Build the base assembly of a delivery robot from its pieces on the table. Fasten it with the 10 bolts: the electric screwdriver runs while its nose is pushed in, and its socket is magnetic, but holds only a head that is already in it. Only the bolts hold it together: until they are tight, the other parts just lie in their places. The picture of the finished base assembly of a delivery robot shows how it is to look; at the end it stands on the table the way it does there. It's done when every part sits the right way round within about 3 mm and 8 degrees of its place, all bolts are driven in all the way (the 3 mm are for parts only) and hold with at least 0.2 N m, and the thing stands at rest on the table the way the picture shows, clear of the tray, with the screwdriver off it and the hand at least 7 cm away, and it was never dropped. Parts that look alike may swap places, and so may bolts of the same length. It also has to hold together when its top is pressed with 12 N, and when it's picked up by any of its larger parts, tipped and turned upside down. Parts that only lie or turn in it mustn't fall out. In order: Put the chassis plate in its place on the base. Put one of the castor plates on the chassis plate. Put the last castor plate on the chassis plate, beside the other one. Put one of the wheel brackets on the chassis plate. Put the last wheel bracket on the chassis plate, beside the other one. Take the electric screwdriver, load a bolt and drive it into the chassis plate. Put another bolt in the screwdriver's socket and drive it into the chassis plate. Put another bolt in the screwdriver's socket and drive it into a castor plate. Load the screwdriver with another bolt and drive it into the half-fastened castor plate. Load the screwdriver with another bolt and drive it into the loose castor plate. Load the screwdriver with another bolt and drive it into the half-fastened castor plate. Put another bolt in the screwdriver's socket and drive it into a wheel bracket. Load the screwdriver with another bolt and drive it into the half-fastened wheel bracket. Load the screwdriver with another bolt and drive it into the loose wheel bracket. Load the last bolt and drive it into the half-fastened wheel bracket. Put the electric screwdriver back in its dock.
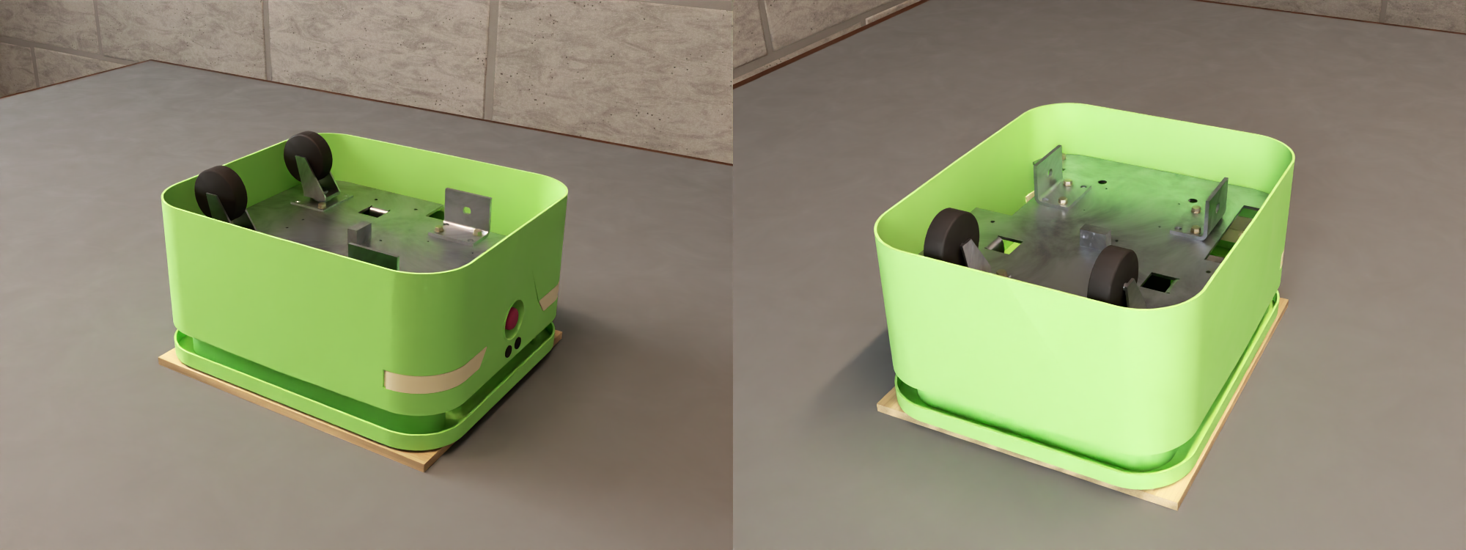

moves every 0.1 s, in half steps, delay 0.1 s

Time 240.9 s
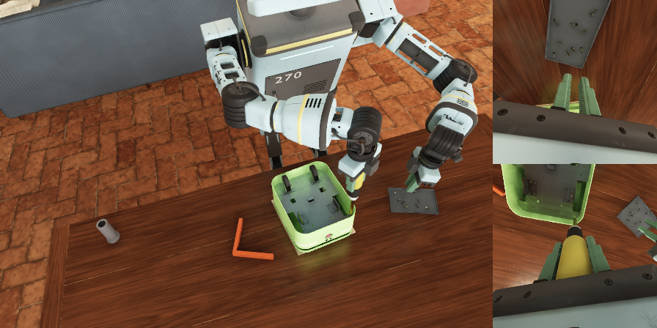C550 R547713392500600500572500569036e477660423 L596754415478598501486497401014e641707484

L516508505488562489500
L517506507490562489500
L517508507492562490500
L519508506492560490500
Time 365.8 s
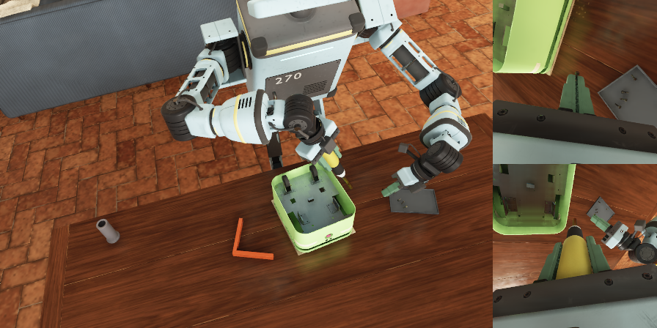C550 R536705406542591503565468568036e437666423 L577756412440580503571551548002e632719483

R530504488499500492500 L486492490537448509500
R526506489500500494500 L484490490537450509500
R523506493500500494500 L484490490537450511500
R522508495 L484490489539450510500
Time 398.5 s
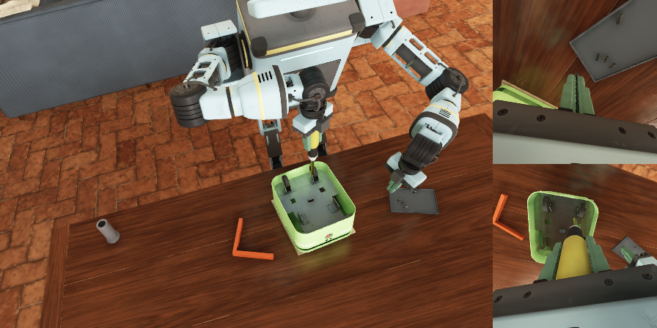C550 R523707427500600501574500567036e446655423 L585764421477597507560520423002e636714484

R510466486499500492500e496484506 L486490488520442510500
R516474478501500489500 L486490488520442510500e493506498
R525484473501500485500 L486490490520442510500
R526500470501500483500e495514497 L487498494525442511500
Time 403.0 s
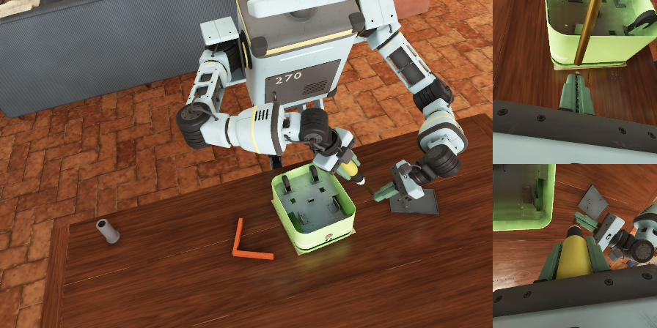C550 R547711403549587502563463568036e446671420 L568750405426567495494501600002e627723482

L496488495
L493486498
L494488500
L496490499
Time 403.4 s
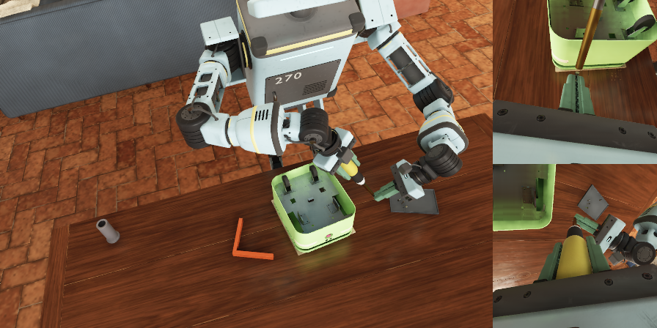C550 R547711403549587502563463568036e446671420 L568748404426567495494500600002e627722481

L497492499
L497492499
L497496503
L495498504
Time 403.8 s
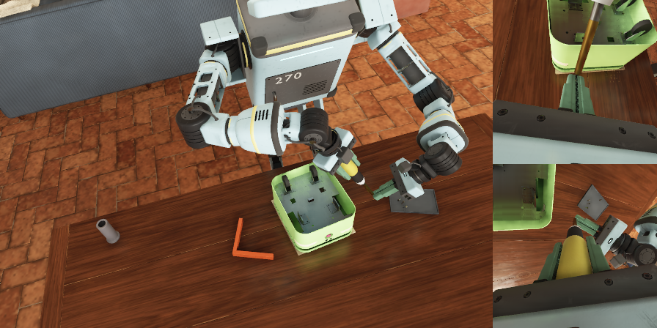C550 R547711403549587502563463568036e446671420 L567746404426567495494500600002e627721480

L497500499
L500498494
L503496497
L504494505
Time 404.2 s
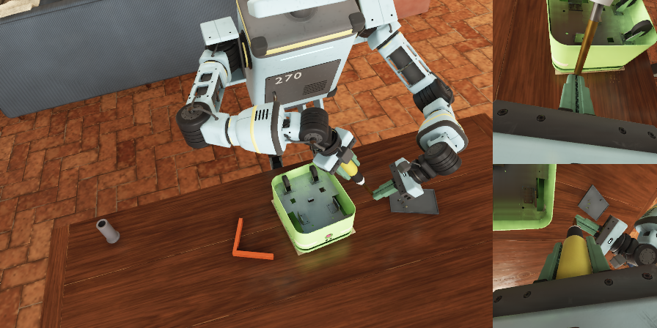C550 R547711402548588502563464568036e446671420 L567746404426567495494500600002e626721480

L500498506
L494502500
L493500498
L497494499
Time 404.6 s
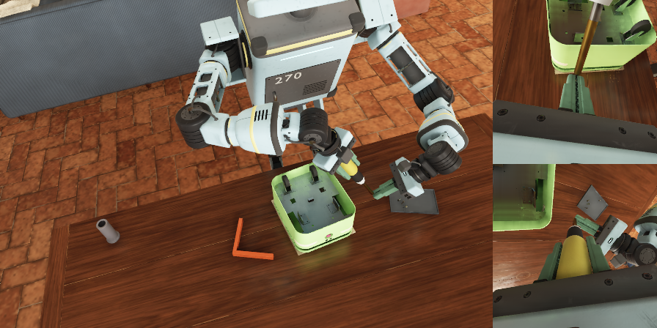C550 R547711403549587502563463568036e446672420 L567746404426567495494501600002e627722480

L498490501
L496488499
L496488499
L496490499
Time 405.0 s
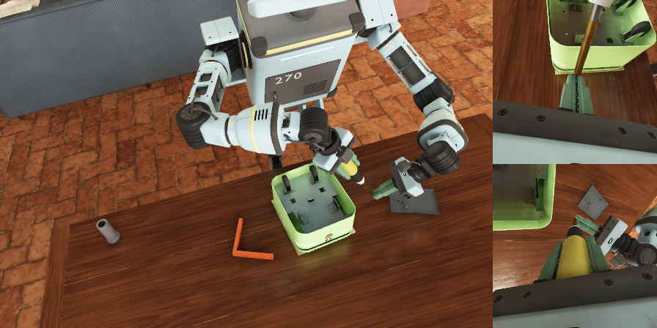C550 R547711403549587502563463568036e446671420 L566745404427568495494500600002e627721480

L496492499
hold
L498498501
L503504501
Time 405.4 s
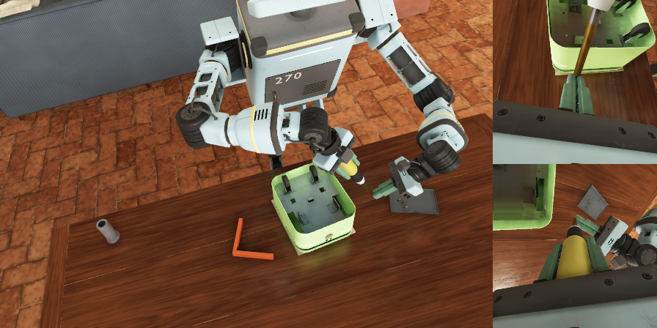C550 R547711402549587502563463568036e446671420 L566745404427568495494500600001e627721480

hold
hold
L500500500
hold
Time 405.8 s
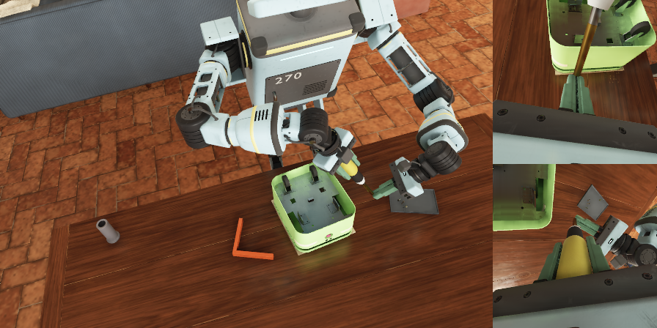C550 R547711403549587502563463568036e446672420 L566746404426567495494501600001e627721480

hold
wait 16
L500502500500500500514
L500502500500500500513e506496498
hold
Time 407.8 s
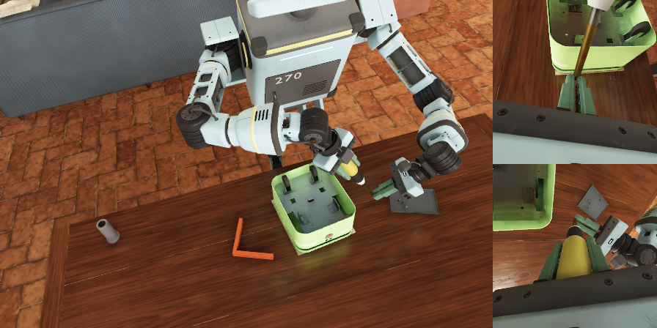C550 R547711403549587502563463568036e446672420 L566746404426567495494500600012e627721480

hold
hold
R492486501 L507492502
R484472503e487482504 L520482502
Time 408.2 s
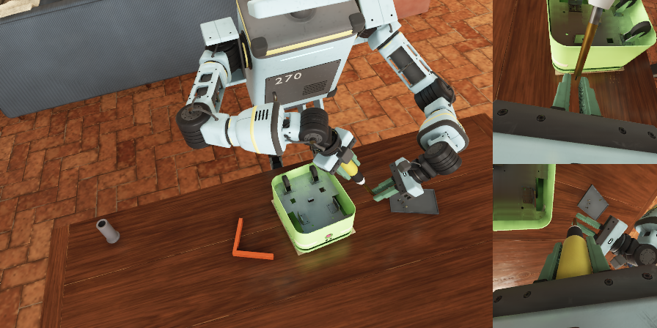C550 R547711403549587502563463568036e446672420 L567746404426567495494500600014e627721480

R475462521501500508500 L541484510504496492500
R467462547500500519500 L560498522510490480500
R464468571499500534500 L569518532515484470500
R462470584498500545500e530430507 L571530536519480460500
